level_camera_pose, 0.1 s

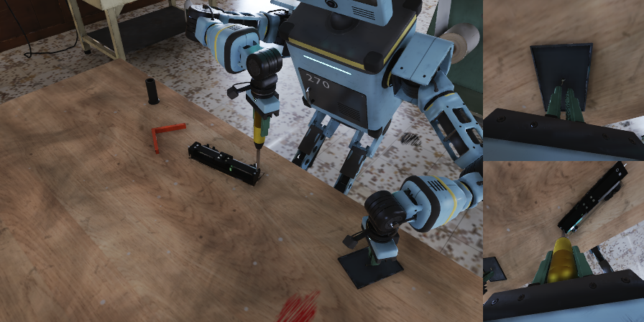R 60 654 839, 0 100 0, -44 0 90, 35. L 361 850 527, 14 99 2, -11 -1 99, 10. Base. Camera 879, 0 68 73, 100 -1 0
R515664460500600500456500590035 L590713382514599502489499599010 B500500500

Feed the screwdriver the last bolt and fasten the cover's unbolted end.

R515664460499600500456500590025
